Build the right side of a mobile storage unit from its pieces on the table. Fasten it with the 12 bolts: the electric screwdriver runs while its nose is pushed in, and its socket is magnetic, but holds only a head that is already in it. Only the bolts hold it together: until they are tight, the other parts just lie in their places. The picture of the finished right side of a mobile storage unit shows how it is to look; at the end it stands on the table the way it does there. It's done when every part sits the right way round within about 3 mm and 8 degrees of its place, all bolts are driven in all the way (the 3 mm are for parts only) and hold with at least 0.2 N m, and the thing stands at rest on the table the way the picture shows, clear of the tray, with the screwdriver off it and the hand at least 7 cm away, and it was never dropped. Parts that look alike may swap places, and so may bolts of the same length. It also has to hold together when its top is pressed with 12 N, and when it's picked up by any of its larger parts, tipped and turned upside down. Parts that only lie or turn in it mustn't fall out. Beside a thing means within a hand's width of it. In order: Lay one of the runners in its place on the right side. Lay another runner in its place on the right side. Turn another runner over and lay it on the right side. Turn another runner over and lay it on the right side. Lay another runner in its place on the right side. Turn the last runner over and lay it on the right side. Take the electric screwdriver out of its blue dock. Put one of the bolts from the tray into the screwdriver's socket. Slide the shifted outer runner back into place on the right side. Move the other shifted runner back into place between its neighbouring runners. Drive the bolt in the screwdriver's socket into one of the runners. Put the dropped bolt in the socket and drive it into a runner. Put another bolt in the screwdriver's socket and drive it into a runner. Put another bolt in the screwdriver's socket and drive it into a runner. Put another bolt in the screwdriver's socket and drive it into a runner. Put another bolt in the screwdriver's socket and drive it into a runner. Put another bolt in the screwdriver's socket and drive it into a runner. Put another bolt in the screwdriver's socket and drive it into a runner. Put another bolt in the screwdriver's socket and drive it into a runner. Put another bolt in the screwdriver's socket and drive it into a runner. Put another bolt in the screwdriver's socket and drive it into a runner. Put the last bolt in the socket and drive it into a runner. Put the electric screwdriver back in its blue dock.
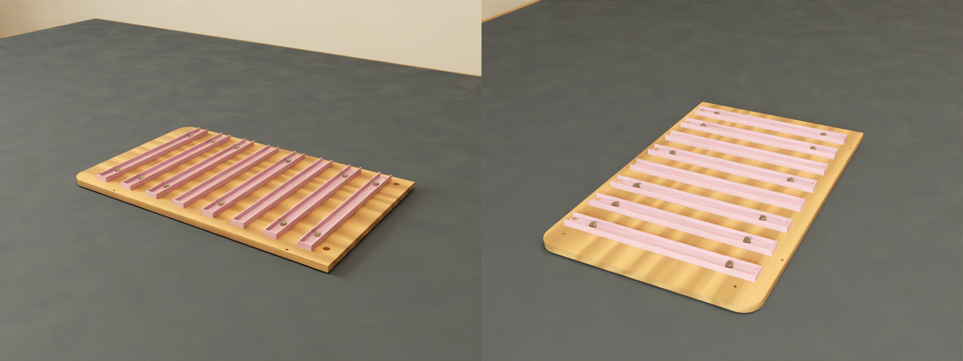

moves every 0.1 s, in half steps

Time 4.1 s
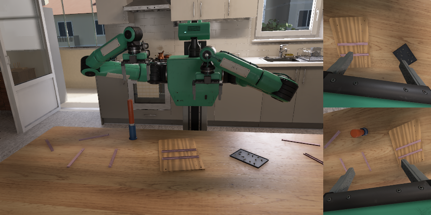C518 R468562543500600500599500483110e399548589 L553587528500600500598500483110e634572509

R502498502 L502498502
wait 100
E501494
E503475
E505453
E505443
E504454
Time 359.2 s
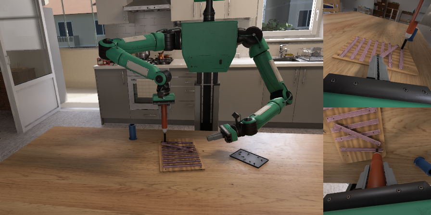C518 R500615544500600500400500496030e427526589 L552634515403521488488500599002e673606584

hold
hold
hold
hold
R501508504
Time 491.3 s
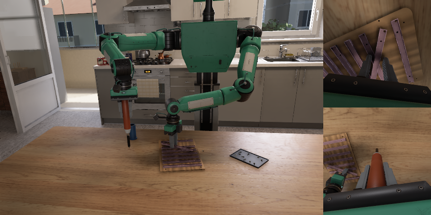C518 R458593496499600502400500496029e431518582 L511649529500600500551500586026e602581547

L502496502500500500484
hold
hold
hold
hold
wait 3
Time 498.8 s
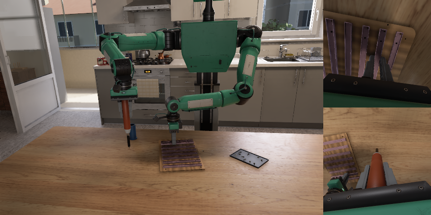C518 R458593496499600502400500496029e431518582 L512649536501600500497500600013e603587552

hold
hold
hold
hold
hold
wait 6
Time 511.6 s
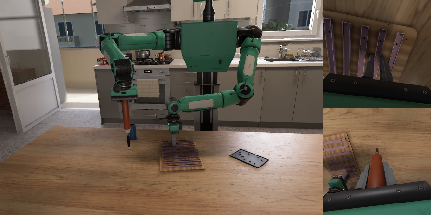C518 R458593496499600502400500496029e431518582 L512651536499600499496501600013e604588553

hold
hold
hold
hold
hold
L502494502
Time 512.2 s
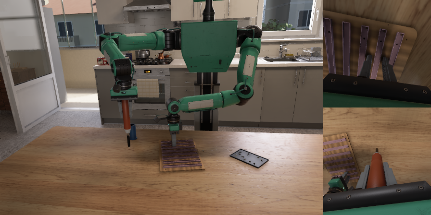C518 R458593496499600502400500496029e431518582 L512651536499600499496501600024e604588553

L502480502500496500500
R505492505 L504466501500486500484
R512486512 L515458495500464500500e511506502
R523482524 L529460491500444500500
R539488546 L539470489500430500500e530508497
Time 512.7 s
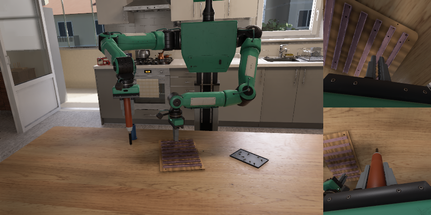C518 R461592499499600502400499496029e430517584 L515643535499600499467500594006e607589553

R552498564 L542478486500424500500e533502490
R564508576 L544484484502422500500
R569512581 L544490484502424500500e535502490
R572518585 L544494484500424500500e534498488
R570520585 L542494483500422500500e534494486
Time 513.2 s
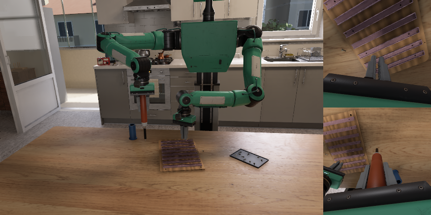C518 R478595519499600501400499496029e425517591 L526640530499600500414500550006e617590550

R570520585 L540498485500422500500
R569520583 L542500485500424500500e532502494
R571522581 L544504486500424500500e532504496
R566526578 L544506484500422500500e532504498
R557534569 L546514486502422500500e533504500
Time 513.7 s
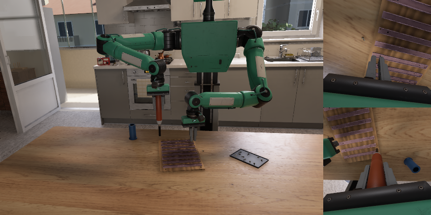C518 R495603540499600501400499496029e424520593 L537641526500600500402500482006e626592550

R545538557 L544520484502426500500
R531532537 L544526484500432500500
R518522521 L538530485500444498500
R508508511 L525532492500468498500
L511528496
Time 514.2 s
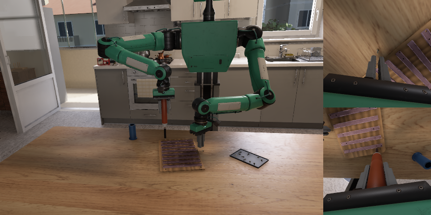C518 R501609547500600502400500496029e425524591 L546649522501600501420501440006e633596554

R502496502 L504516499
hold
L502498502
hold
hold
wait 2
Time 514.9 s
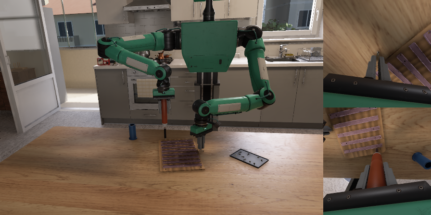C518 R501609547500600502400500496029e425524591 L546650522501600500420501440006e633596554

hold
hold
hold
hold
hold
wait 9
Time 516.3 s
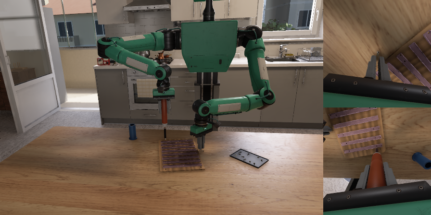C518 R501609547500600502400500496029e425524591 L546650522501600500420501440006e633596554

hold
hold
hold
hold
hold
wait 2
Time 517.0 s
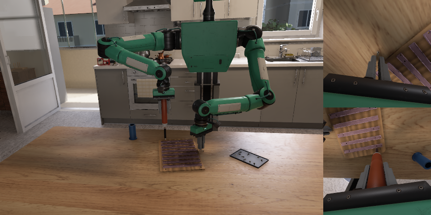C518 R501609547500600502400500496029e425524591 L546650522501600500420501440006e633596554

hold
hold
hold
hold
hold
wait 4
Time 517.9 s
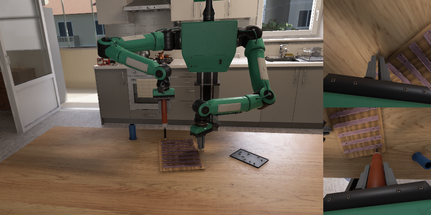C518 R501609547500600502400500496029e425524591 L546650522501600500420501440006e633596554

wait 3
R502500498 L502504502500498500500
R503502491 L504512499500496500500
R502502489 L504512499
R502500489 L504508499498498502500
R503502493 L502506500
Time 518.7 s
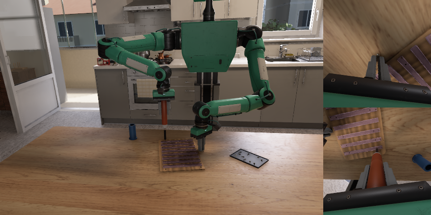C518 R500610545500600502400500496029e426525590 L546653521500600500421500438006e633597555

R504502499 L502506502
R502502502 L502504502
R502502502
R502504502
R502506502
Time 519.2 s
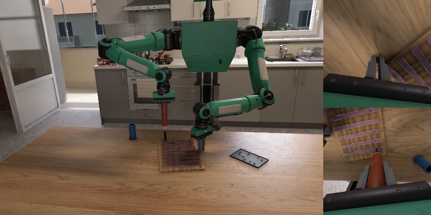C518 R501612544500600502400500496029e426526589 L546653521500600500421500438007e633597555

R502508502
R502512502e505502493
hold
R500506502
hold
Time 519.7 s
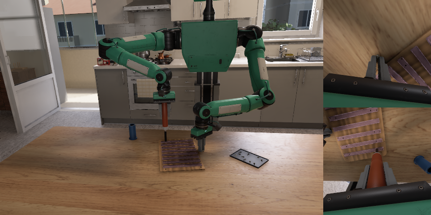C518 R501613544500600502400500496029e427526589 L546653521500600500421500438006e633597555

hold
R500506502
hold
hold
hold
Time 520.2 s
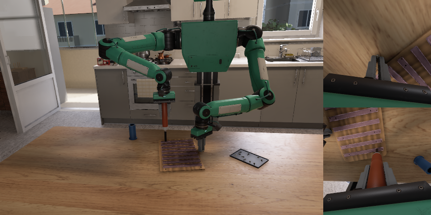C518 R501613544500600502400500496029e427526589 L546653521500600500421500438006e633597555

hold
hold
hold
hold
hold
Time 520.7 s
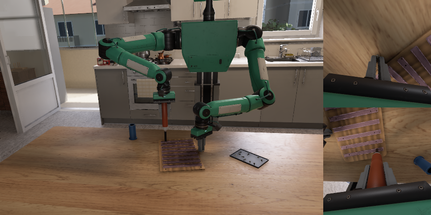C518 R501613544500600501400500496029e427526589 L546653521500600500421500438006e633597555

hold
hold
hold
hold
hold
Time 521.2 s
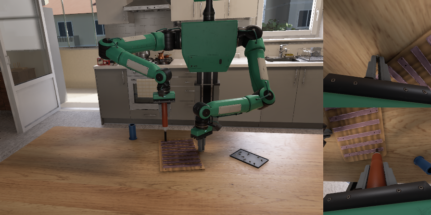C518 R501613544500600501400500496029e427526589 L546653521500600500421500438006e633597555

hold
hold
L502502502
R501500504 L502500502
R499494506 L502498502
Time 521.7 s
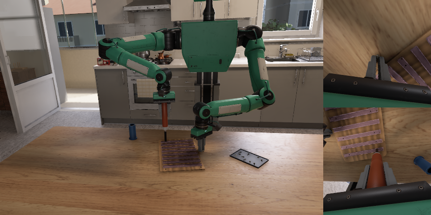C518 R501613544500600501400500496029e427526589 L546653521500600500421500438006e633597555

R499490506
R501490506 L504498499
R502492502
L502500502500500500500
R502498502
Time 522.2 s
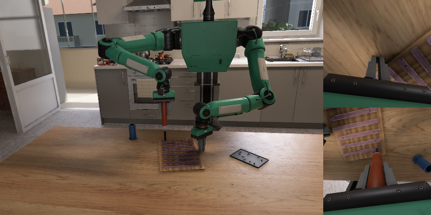C518 R501612544500600502400500496029e426525589 L546653521500600500421500438006e633597555

hold
hold
L502500502500500500494
hold
hold
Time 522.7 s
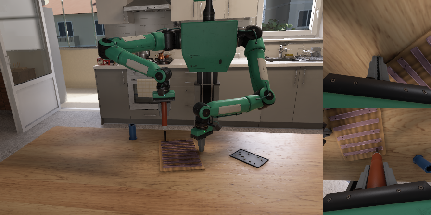C518 R501612545500600502400500496029e426525589 L546653521500600500421500438002e633597555

hold
hold
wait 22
L502494502500504500500
L504488501500512500500
R500494502 L504480501500526500500
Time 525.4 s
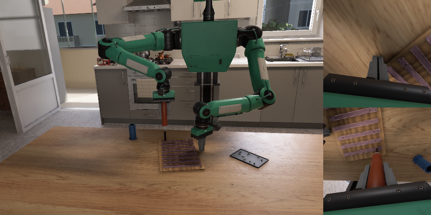C518 R501612545500600502400500496029e426525589 L547652521500600500419500441002e633596555

L507474503500546500500
L509472505499562504500
L509472505497570515500
L509476503494572523500
L508478501489572532500
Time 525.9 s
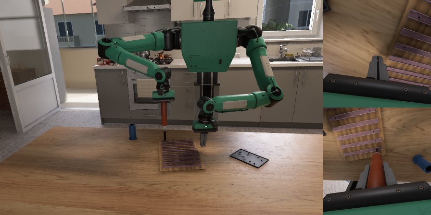C518 R500612545500600502400500496029e426525590 L548646521491600499401491491002e642591549

L508480501484570537500
L508482499478566538500
L508484499474564539500
L508484497470562540500
L508486497465558543500
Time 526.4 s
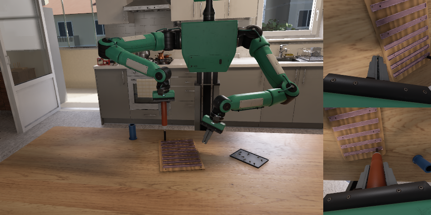C518 R500612545500600502400500496029e426525590 L550642521457590495422466553002e662588551

L508486497461556543500
L507486495455552544500
L505484493451548545500
L505486493454538541500
L503488493461528533500
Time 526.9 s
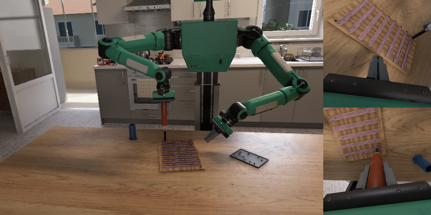C518 R500612545500600502400500496029e426525590 L551638519423564491468474591002e678585557

L501488496466520528500e520478488
L503488495470518526500
L503488495472514527500e508520525
R502496502 L505488493477510528500e499568575
L508488497479508530500
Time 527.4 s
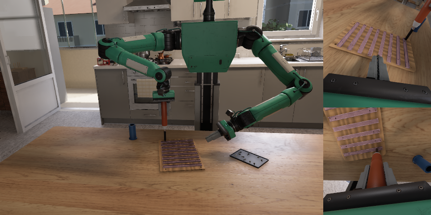C518 R500612544500600502400500496029e426525590 L551636517409540489486493599002e682588562

L507486495483504529500
L501488494488502526500
L497492494495500519500
hold
hold
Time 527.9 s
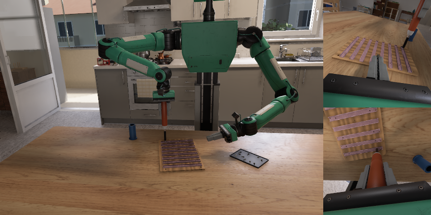C518 R500612545500600502400500496029e426525590 L552634515403521489488499599002e677601578

hold
hold
hold
hold
hold
hold
hold
hold
hold
hold
hold
hold
hold
hold
hold
hold
R500496502
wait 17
R500498502
R500502502
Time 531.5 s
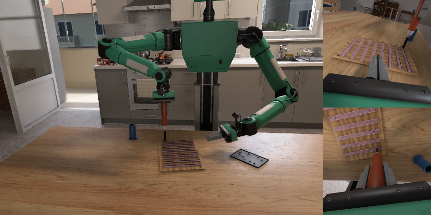C518 R500612545500600502400500496029e426525590 L552634515403521489488499599002e677601577

R500504502
R502502502
R502506502
R502506502
R500504502
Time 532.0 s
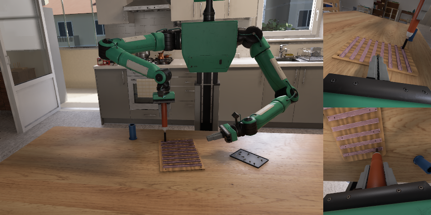C518 R501613544500600502400500496029e426526589 L552634515403521489488499599002e677601577

R500504502
hold
hold
hold
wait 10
R500506502
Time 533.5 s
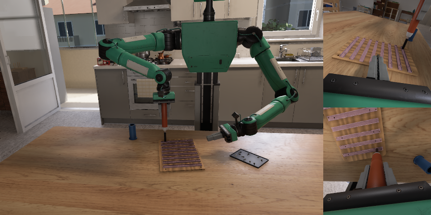C518 R501614545500600502400500496029e427526589 L552634515403521489488499599002e677601577

R500510500
hold
R500506502
R500506502
hold
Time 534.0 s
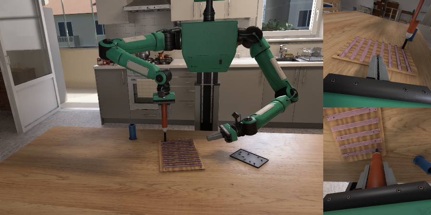C518 R501614544499600502400499496029e427527589 L552634515403521489488499599002e677601577

hold
hold
R500506502
R500508502
hold
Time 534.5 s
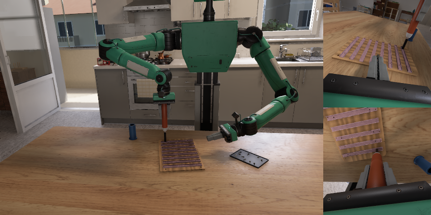C518 R501615544499600502400499496029e427527589 L552634515403521489488499599002e677601577

hold
hold
hold
hold
hold
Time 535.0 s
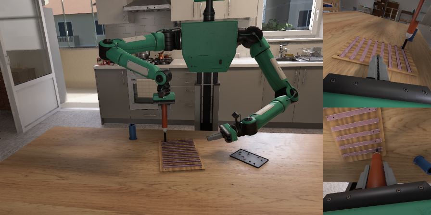C518 R501615544499600502400499496029e427527589 L552634515403521489488499599002e677601577

hold
hold
hold
hold
R499506504
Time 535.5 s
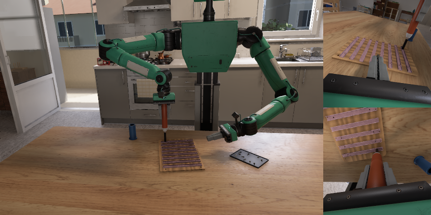C518 R501615544499600502400499496029e427527589 L552634515403521489488499599002e677601577

R499508504
hold
R500508502
hold
hold
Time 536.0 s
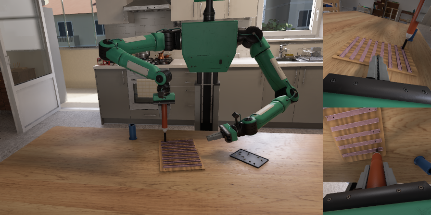C518 R501615545499600502400499496029e427527589 L552634515403521489488499599002e677601577

hold
hold
hold
hold
hold
